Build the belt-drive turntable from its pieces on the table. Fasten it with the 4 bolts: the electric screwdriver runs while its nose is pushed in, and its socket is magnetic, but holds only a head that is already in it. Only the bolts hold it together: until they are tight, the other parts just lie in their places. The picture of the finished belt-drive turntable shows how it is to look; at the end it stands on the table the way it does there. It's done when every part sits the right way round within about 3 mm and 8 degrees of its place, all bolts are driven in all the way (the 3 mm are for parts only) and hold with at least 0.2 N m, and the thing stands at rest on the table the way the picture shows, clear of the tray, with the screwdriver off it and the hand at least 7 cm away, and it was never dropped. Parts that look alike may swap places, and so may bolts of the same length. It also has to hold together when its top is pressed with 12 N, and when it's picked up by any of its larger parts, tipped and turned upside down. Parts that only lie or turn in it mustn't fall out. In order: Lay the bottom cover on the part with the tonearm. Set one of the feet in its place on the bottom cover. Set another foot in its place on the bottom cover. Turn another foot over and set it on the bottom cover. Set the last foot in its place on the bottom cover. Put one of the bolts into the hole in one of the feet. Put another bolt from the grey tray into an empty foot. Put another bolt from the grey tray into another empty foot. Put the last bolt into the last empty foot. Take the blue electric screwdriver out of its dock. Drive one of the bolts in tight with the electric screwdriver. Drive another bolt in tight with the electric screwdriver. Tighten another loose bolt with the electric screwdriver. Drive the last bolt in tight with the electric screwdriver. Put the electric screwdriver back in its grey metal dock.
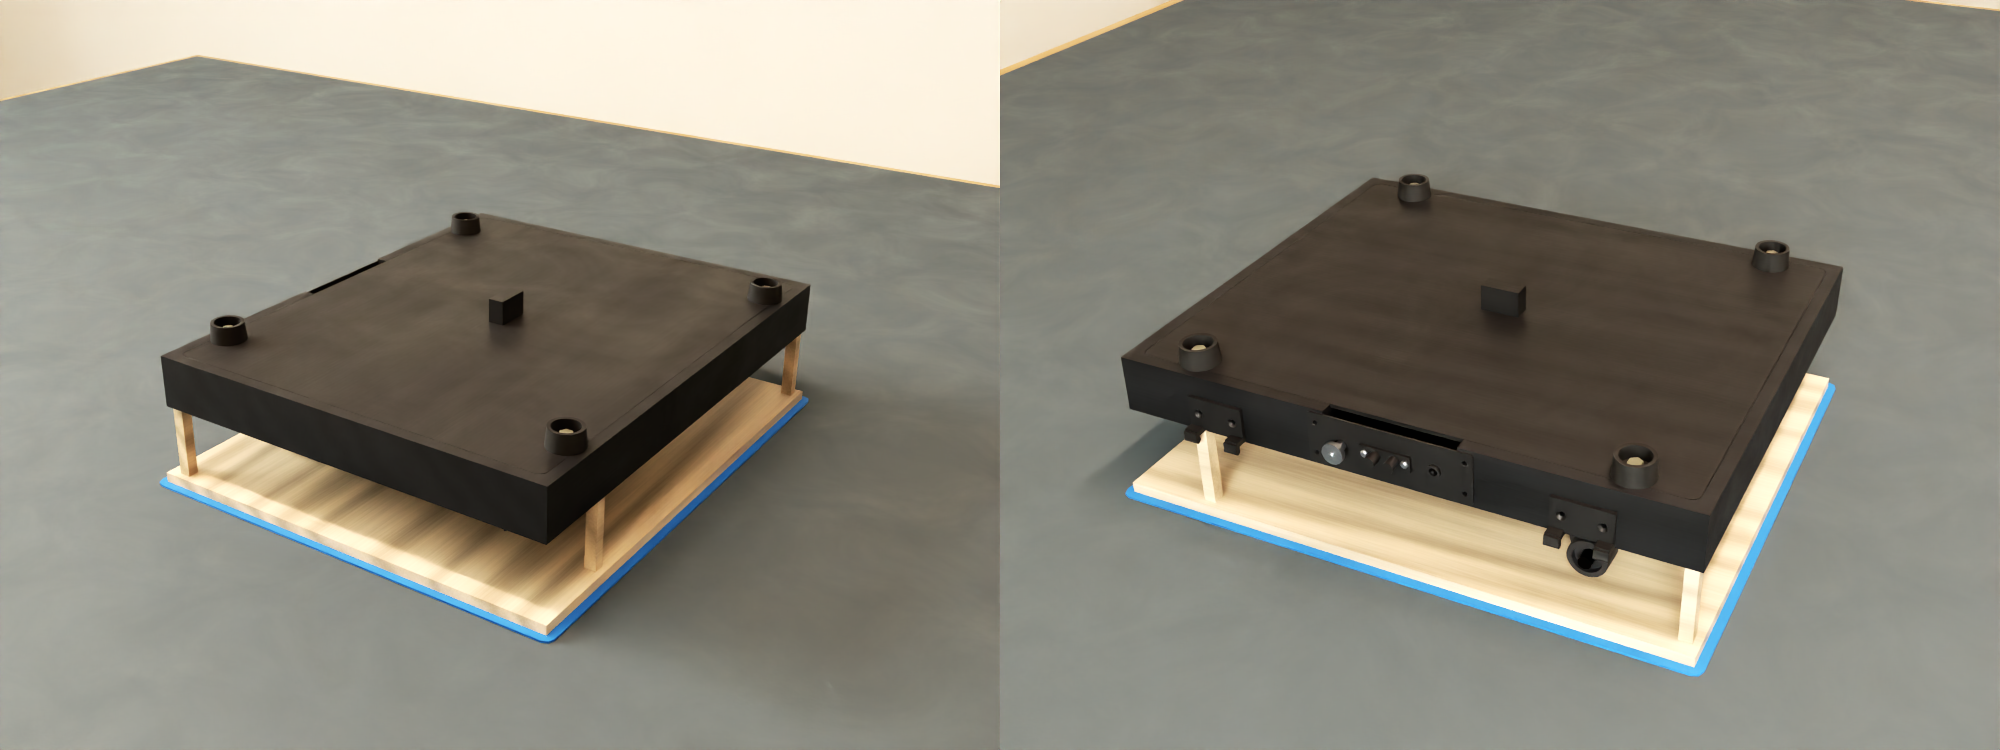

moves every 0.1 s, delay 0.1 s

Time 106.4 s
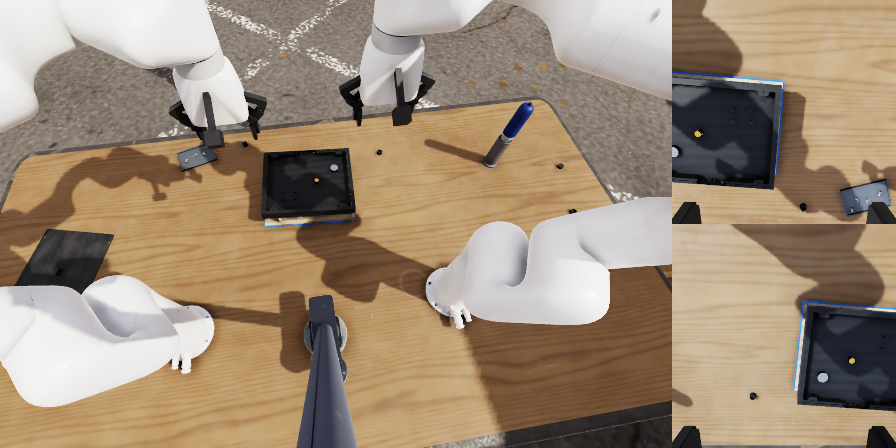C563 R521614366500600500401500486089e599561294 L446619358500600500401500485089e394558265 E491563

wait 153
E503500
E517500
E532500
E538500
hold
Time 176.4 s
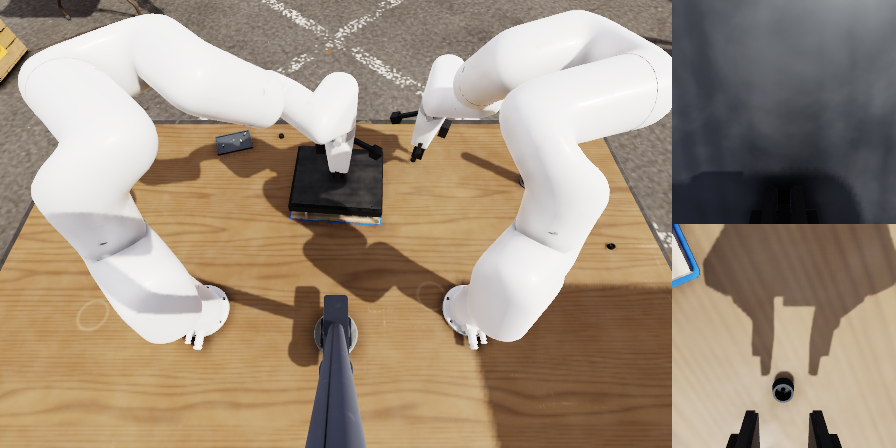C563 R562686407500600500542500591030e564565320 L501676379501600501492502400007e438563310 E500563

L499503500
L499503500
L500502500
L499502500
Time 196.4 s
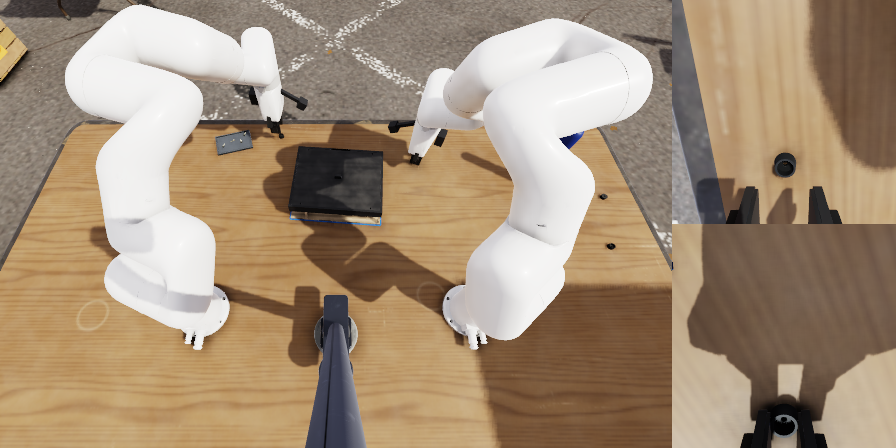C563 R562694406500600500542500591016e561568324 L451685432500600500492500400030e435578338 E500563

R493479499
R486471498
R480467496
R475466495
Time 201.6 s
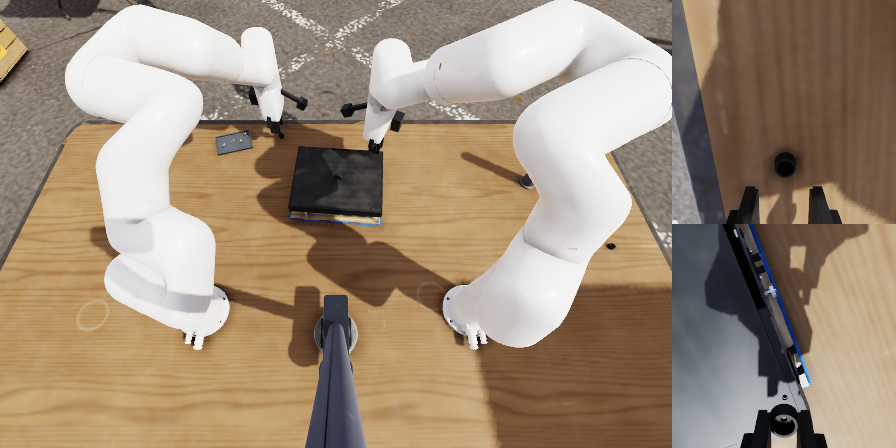C563 R527672399500600500542500591016e563562311 L451685432500600500492500400030e435578338 E500563

R500505501
R501506500
R501506500
R500505500
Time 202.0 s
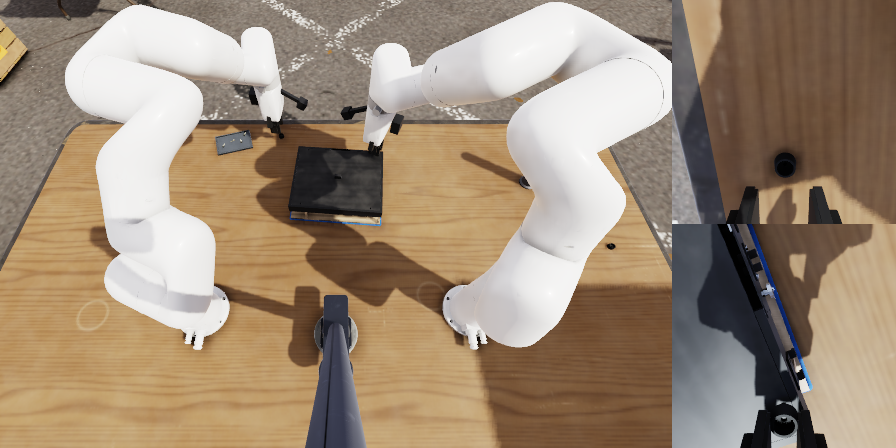C563 R528675399500600500542500591016e562563312 L451685432500600500492500400030e435578338 E500563

R500504500e495501499
R500504500
R500503499
R500502499
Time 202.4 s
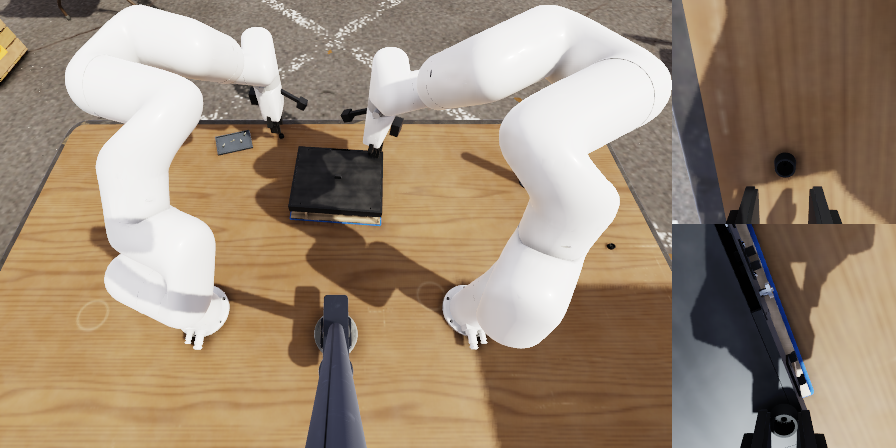C563 R528676399500600500543500591016e560564312 L451685432500600500492500400030e435578338 E500563

hold
R500501500
R500502500
R500502500
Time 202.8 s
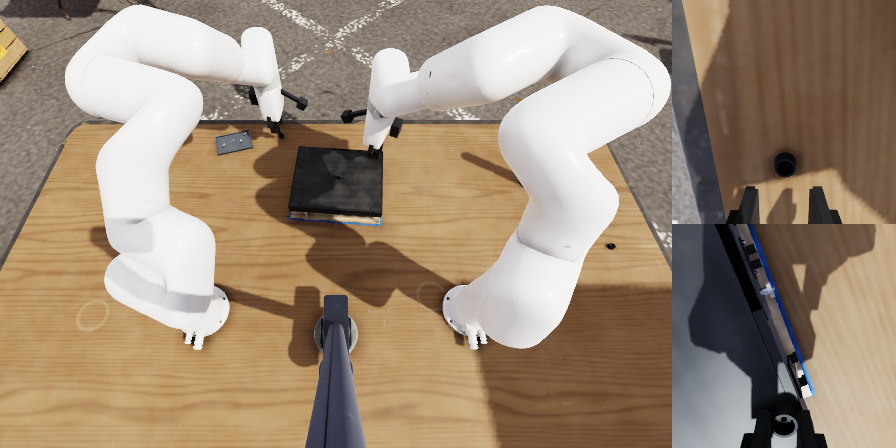C563 R528677399500600500542500591016e560564312 L451685432500600500492500400030e435578338 E500563

R500501500
R500500500
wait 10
R500500500500500500514
R500500500500500500506
hold
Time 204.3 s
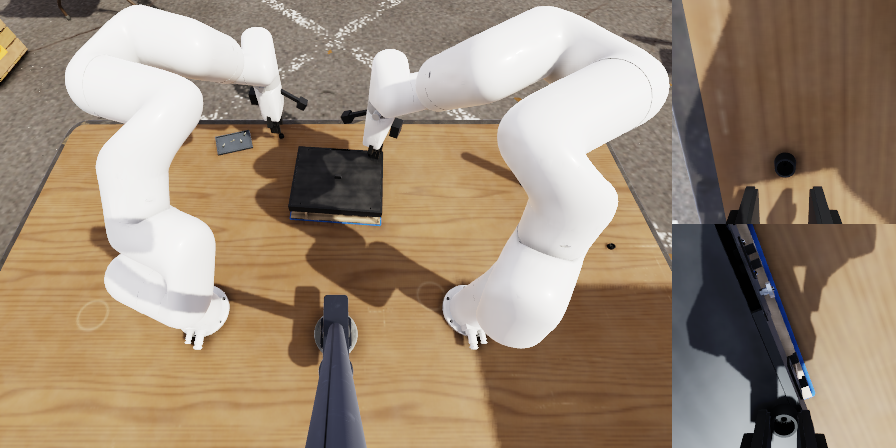C563 R528677399500600500542500591019e560564312 L451685432500600500492500400030e435578338 E500563

hold
hold
R500497500
R500494500
R500488500
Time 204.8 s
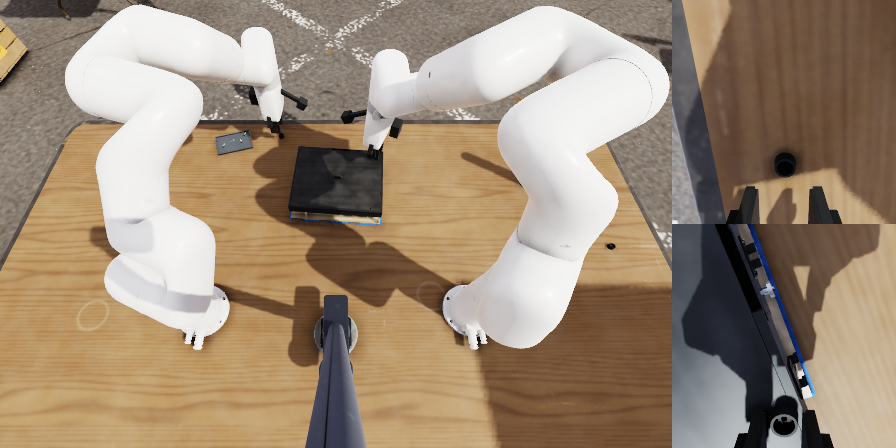C563 R528677398500600500542500591022e560564312 L451685432500600500492500400030e435578338 E500563

R500486500
R500486501
R500490500
R500495500
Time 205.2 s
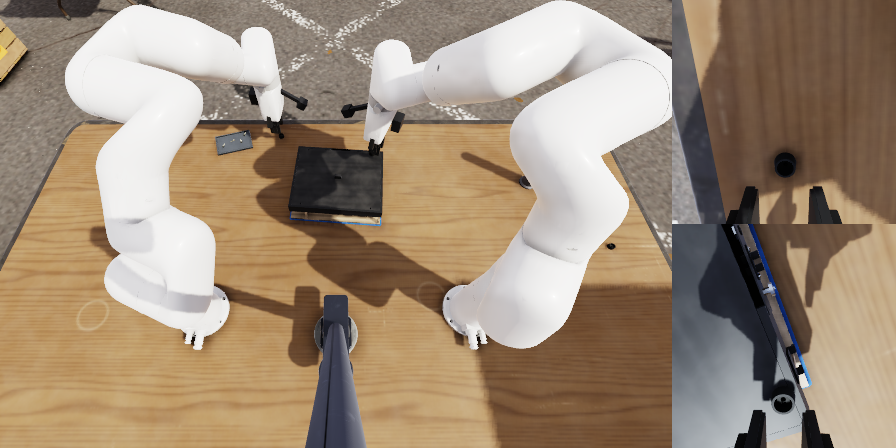C563 R528671399500600500542500591022e562562311 L451685432500600500492500400030e435578338 E500563

hold
hold
hold
R500500500
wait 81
R500499500 L500501500
R502497502 L500504500
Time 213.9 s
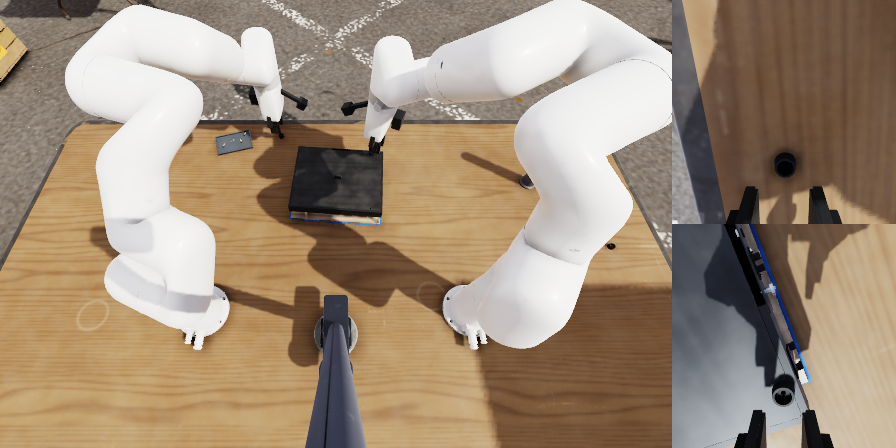C563 R528670399500600500542500591022e563562310 L451685432500600500492500400030e435578338 E500563

R507495507501500500508 L500509500
R516494513500501500500 L500515499
R525495519500502500500 L500517499
R532498525500503500500 L500515499
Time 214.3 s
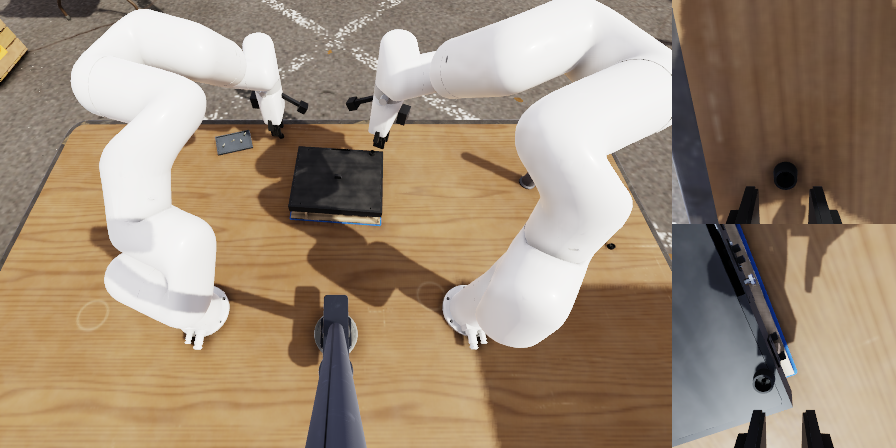C563 R532668402500600500543500590025e563562311 L451690432500600500492500400030e435579339 E500563

R537501528500504500500 L500510501
R541502531500504500500 L500507500
R543502531500504500500 L501502500500500500470
R544503529500504500500
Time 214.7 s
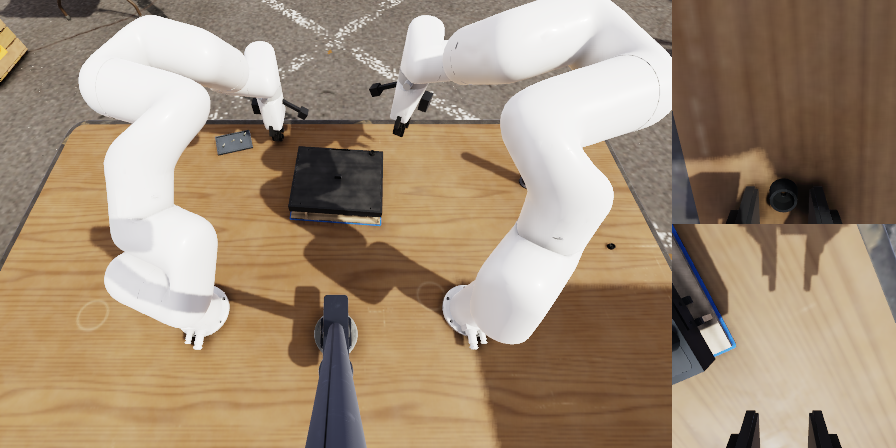C563 R548668415500600500548500588030e563565317 L451694432500600500492500400030e436581341 E500563

R544503526500504500500
R543503525500504500500e500511520
R545504523500504500500
R544504520501504500500
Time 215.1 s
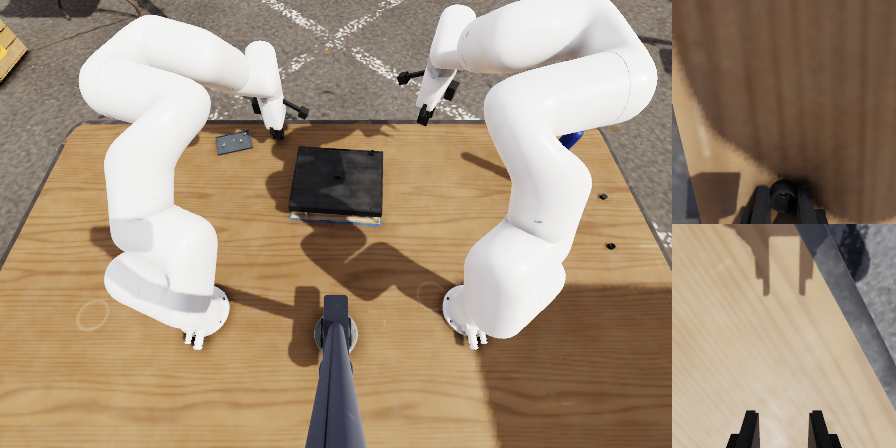C563 R568670426500600500553500585030e563569326 L452694432500600500492500400016e436581341 E500563

R546504519501504500500
R546503517500504500500
R551504516500505500500
R552504513501505500500
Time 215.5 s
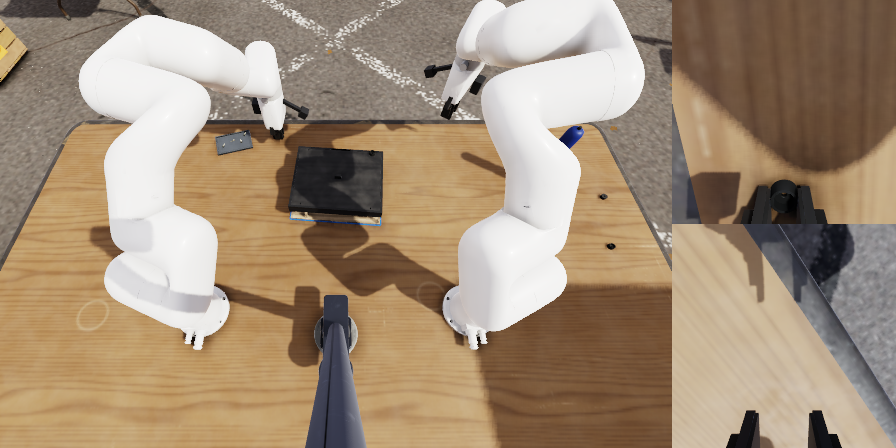C563 R588671434500600500559500581030e567574335 L452694432500600500492500400016e436581341 E500563

R552504509500505500500e513512516
R553504505500505500500
R553504500501505500500
R552505496501505500500
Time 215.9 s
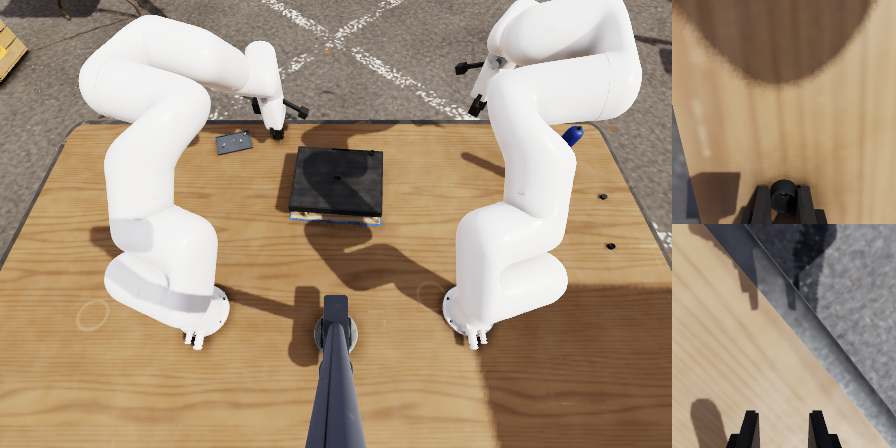C563 R611673438500600500565500576030e573580342 L451694432500600500492500400015e436581341 E500563

R550505493500505500500
R547505489500505500500
R547503486501505500500e514503503
R546504482500505500500
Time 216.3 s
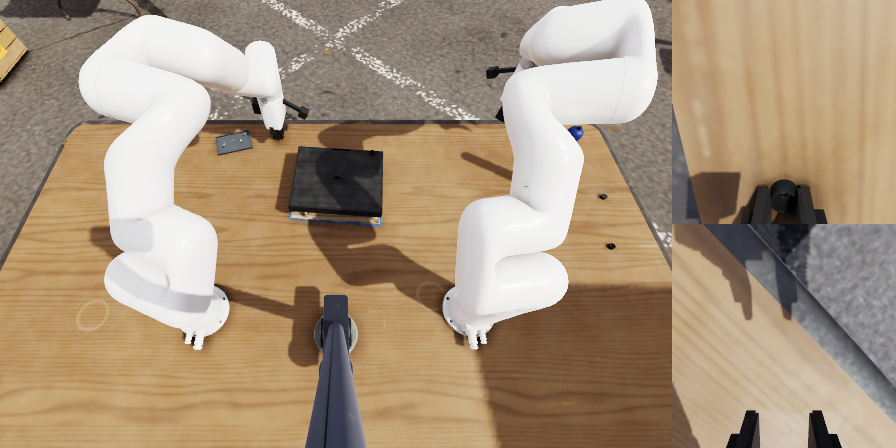C563 R632675434500600500570500571030e581582345 L452694432500600500492500400015e436581341 E500563

R546505477500505500500
R547502474500505500500
R546502472500505500500
R542503471500505500500
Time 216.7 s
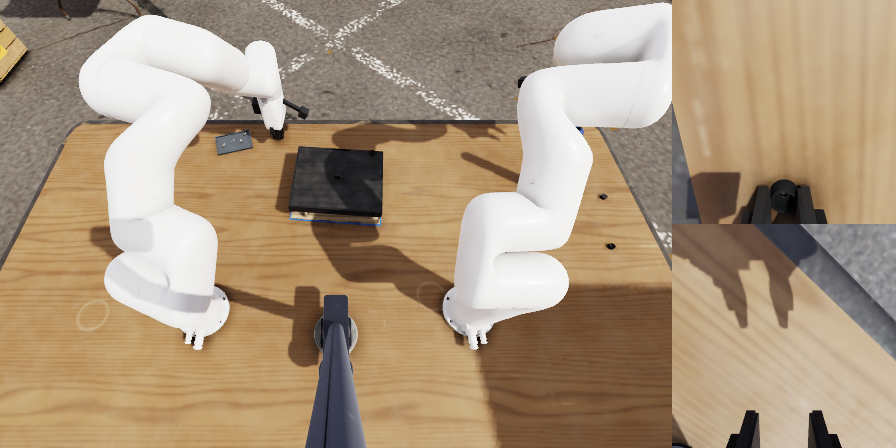C563 R653677424500600500575500566030e588582345 L452694432500600500492500400015e436581341 E500563

R540504470500505500500
R538503468500504500500e511498496
R534502466500503500500
R534502462500504500500
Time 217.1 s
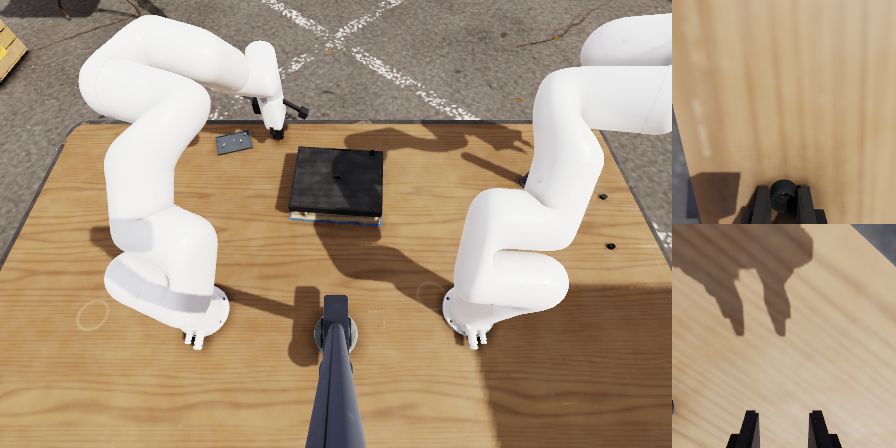C563 R669678411500600500579500561030e594582344 L452694432500600500492500400015e436581341 E500563

R536502458500505499500
R534502458501504500500
R531502460501503500500
R532502456500504500500
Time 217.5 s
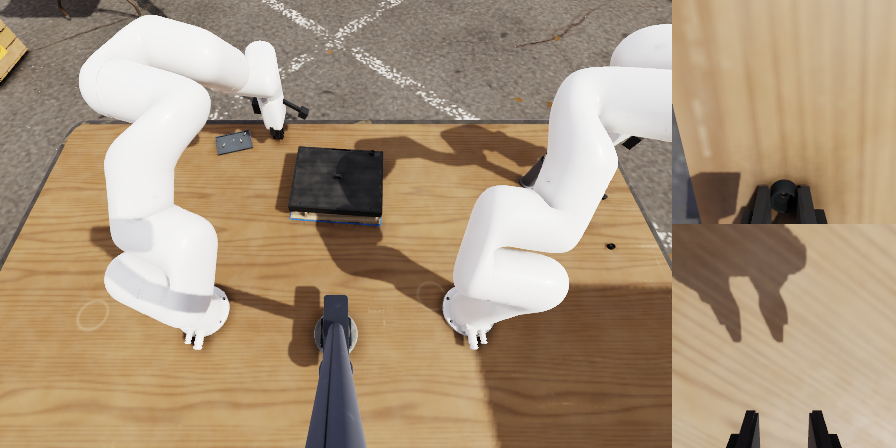C563 R684679393500600500583500556030e600580340 L451694432500600500492500400015e436581341 E500563

R528502458500504500500e510499494
R525503462500503500500
R520507468500502500500
R516510475500502500500 L500500500
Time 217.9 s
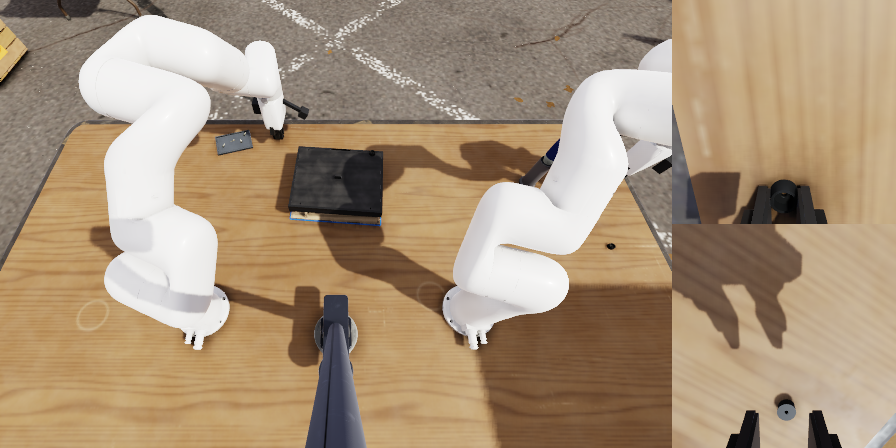C563 R696680376500600500585500552030e605579337 L451694432500600500492500400015e436581341 E500563

R510512484
R504512493499501500500
R501507499
R500503501
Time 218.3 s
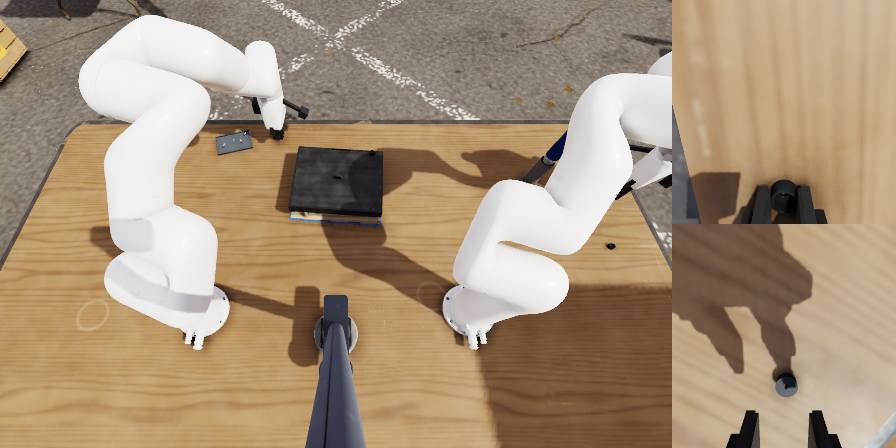C563 R700685370500600500586500550030e608580337 L451694432500600500492500400015e436581341 E500563

R501500500
hold
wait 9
L500497500
L500492499
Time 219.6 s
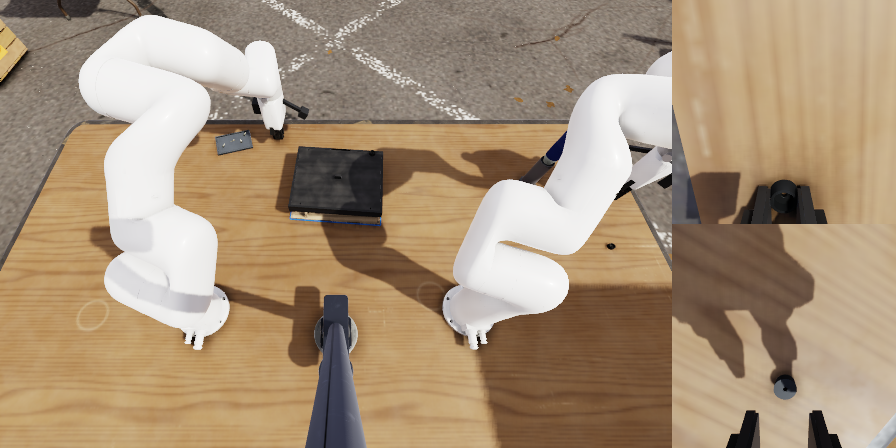C563 R700685370500600500586500550030e609581337 L451694432500600500492500400015e436581341 E500563

L504483496
L509475491
L515468485
L517465479
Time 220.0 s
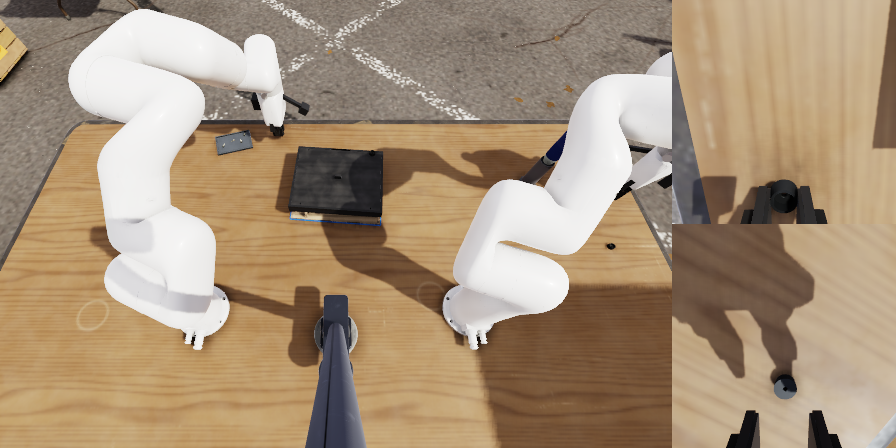C563 R700685370500600500586500550030e609581337 L453687430500600500492500400015e435578337 E500563

L521466475
L524469473
L526476472
L527483471
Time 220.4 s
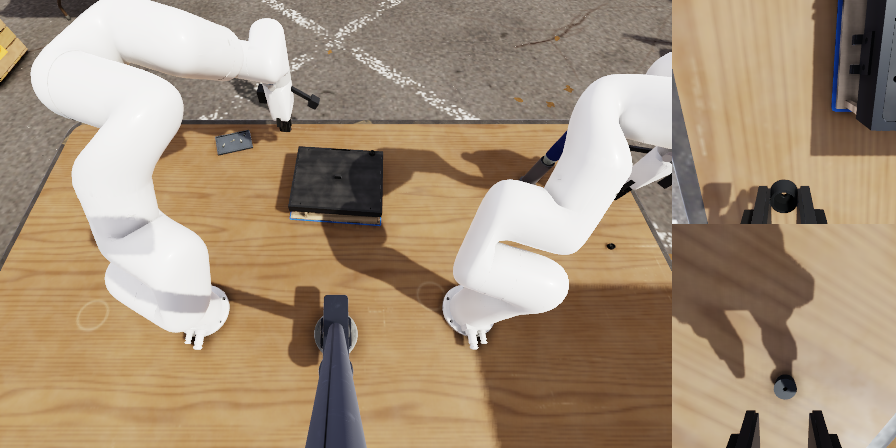C563 R700685370500600500586500550030e609581337 L462673420500600500492500400015e434569326 E500563

L527492471
L525498473
L518503479
L512506486
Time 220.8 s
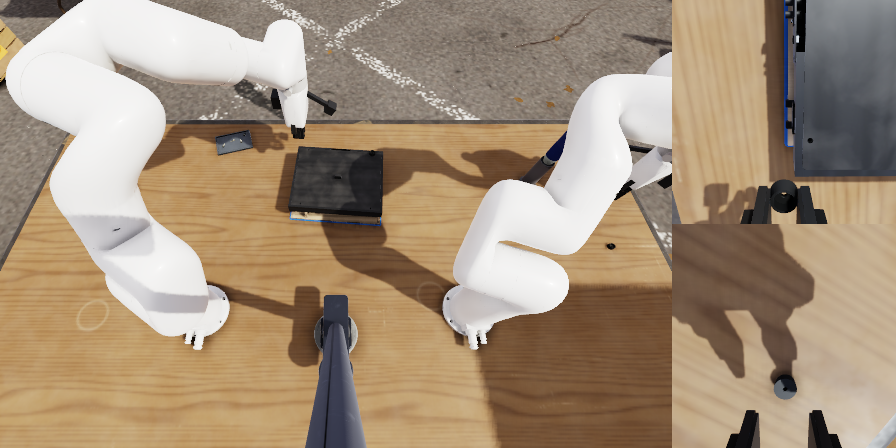C563 R700685370500600500586500550030e609581337 L474668408500600500492500400015e434565318 E500563

L505507493
L503506497
hold
L500502500
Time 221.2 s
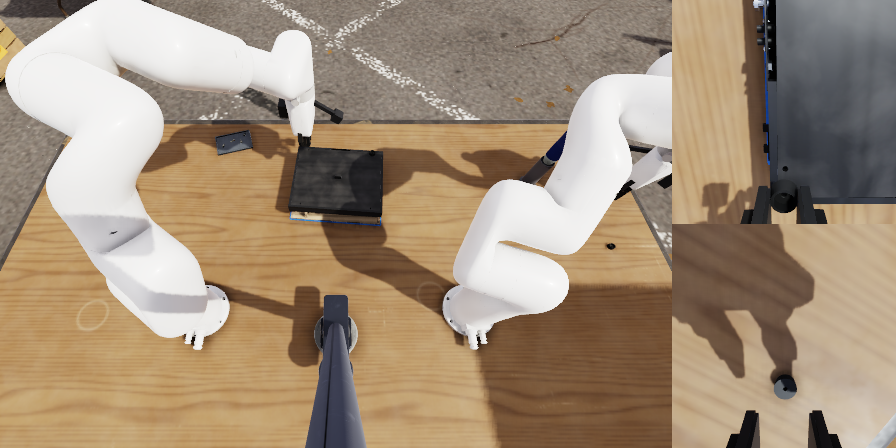C563 R700685370500600500586500550030e609581337 L477671404500600500492500400015e434565317 E500563

hold
hold
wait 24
L500502500
L500505500
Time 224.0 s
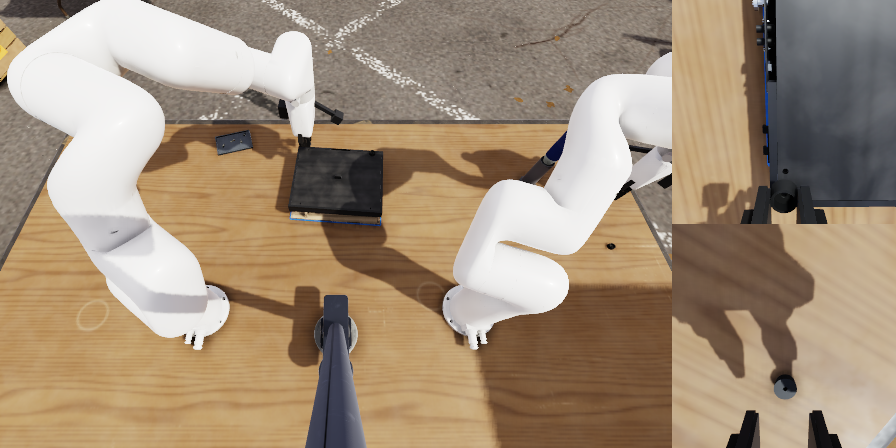C563 R700685370500600500586500550030e609581337 L477671404500600500492500400015e435565317 E500563

L500507499
L500506499
L501505500
L500506500
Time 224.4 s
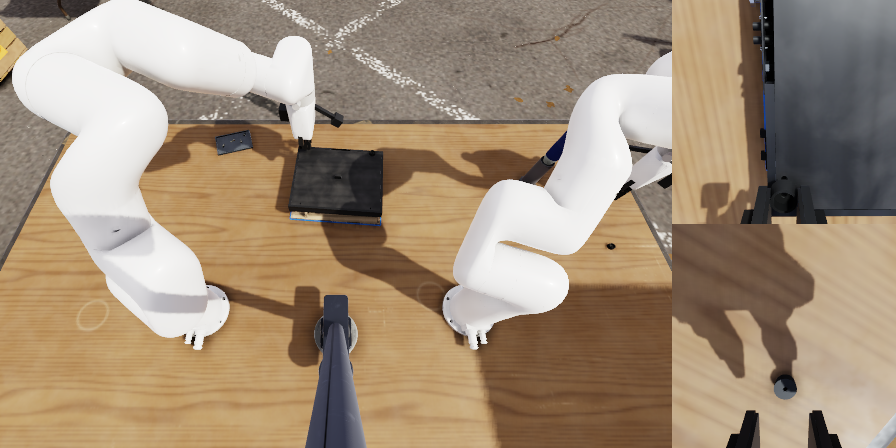C563 R700685370500600500586500550030e609581337 L477674404500600500492500400015e435565318 E500563

L500506500
L499504500
L499503499
L499503499
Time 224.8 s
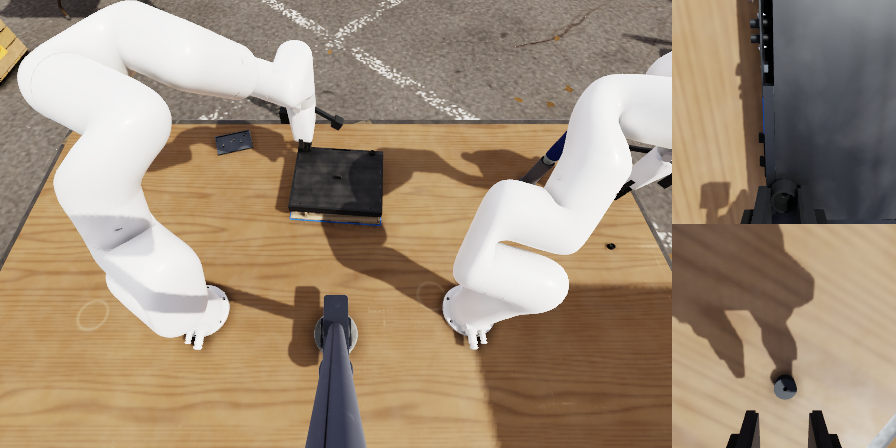C563 R700685370500600500586500550030e609581337 L477676404500600500492500400015e436566319 E500563

L500502500
L501502500
L501502500
L500502500
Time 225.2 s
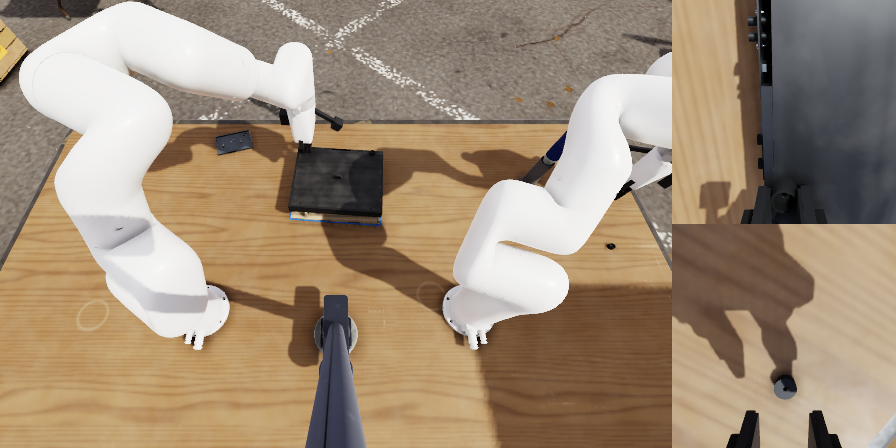C563 R700685370500600500586500550030e609581337 L477677403500600500492500400015e436566319 E500563

L500502500
L500500500
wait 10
L500500500500500500514
L500500500500500500507
hold
hold
